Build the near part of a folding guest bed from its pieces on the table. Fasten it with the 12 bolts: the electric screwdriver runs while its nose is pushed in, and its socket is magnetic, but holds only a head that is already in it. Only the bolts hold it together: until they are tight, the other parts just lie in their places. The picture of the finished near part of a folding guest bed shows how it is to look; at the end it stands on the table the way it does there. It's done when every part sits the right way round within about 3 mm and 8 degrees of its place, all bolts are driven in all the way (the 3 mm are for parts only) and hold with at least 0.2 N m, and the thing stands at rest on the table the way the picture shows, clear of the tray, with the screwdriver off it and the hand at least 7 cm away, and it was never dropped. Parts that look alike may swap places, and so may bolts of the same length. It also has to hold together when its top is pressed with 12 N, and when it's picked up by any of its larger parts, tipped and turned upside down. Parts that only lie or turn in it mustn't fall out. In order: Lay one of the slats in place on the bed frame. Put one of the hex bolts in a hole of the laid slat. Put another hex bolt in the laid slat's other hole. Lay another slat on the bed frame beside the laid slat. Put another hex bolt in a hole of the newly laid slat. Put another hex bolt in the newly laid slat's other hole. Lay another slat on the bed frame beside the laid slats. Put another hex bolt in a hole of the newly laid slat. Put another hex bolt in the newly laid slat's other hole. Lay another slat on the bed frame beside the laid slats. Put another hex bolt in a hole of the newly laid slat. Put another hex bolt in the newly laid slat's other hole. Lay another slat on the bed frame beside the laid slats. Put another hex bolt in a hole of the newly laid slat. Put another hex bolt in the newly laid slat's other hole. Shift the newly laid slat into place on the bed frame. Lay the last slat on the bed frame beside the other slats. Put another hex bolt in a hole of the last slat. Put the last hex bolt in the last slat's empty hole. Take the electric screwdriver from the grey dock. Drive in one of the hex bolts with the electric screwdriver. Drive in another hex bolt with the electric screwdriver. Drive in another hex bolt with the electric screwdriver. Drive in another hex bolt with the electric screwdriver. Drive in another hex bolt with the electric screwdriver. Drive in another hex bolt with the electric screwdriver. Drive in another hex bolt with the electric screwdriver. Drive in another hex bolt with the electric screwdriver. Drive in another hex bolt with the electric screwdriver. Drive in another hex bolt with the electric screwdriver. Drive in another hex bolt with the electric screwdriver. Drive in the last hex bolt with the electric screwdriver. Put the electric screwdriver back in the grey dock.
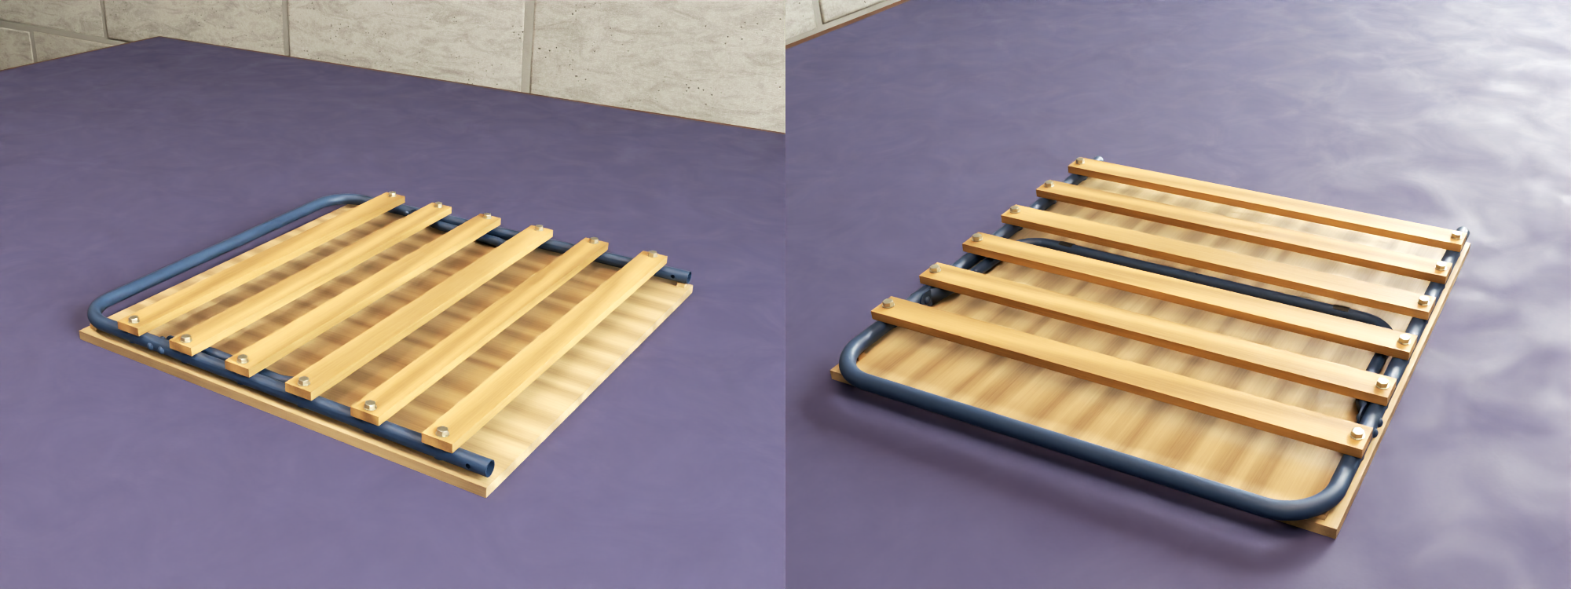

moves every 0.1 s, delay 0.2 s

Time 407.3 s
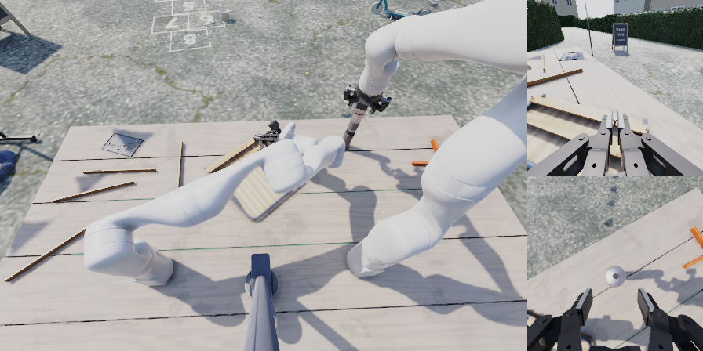C558 R583644404518590539589501455063e576530309 L499688409424534555559500581006e512613320

L515514508501509501500
L507512504
hold
hold
hold
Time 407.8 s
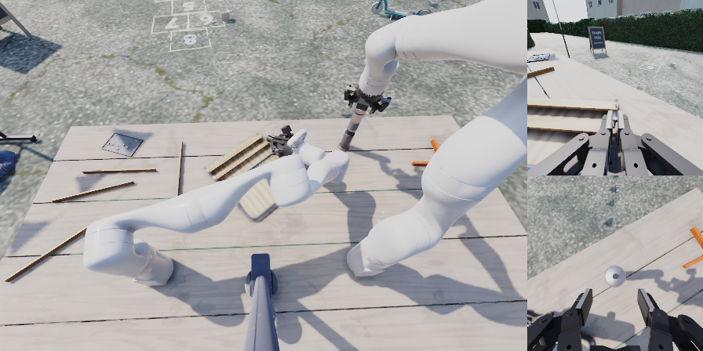C558 R583644404518590539589501455063e576530309 L507694412432532566570501571006e514619317

hold
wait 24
L500501499
L500502499
L500503498
L501504499
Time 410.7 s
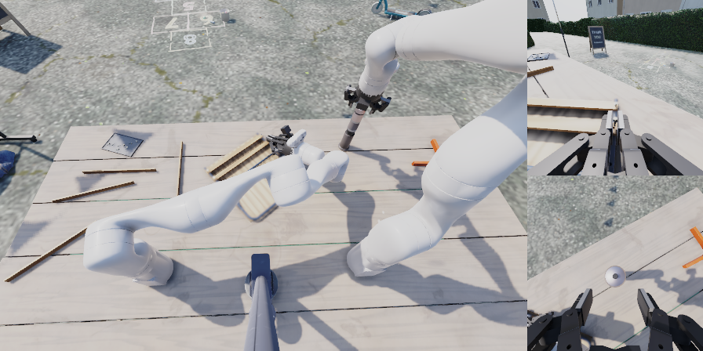C558 R583644404518590539589501455063e576530309 L507694412432533566570501571006e514619317

L500504500
L497503502
L497503502
L498503501
L500502500
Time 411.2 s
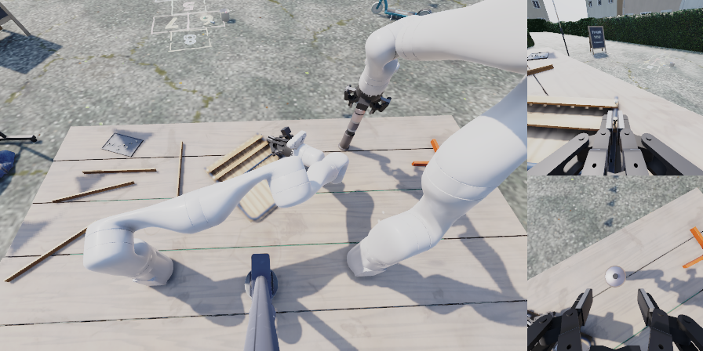C558 R583644404518590539589501455063e576530309 L507696412432533566570501571006e514620317

hold
hold
hold
hold
hold
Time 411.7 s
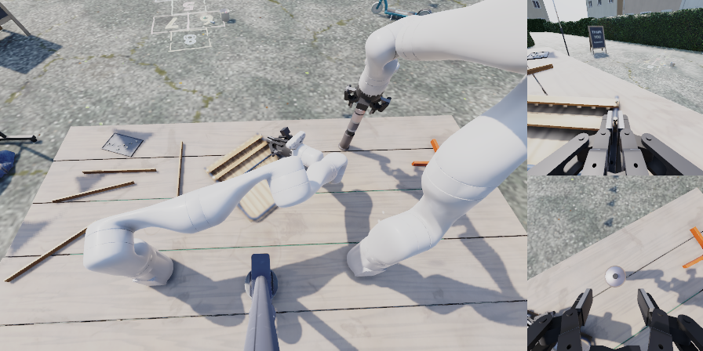C558 R583644404518590539589501455063e576530309 L507697412432533566570501571006e514620317

hold
hold
hold
hold
hold
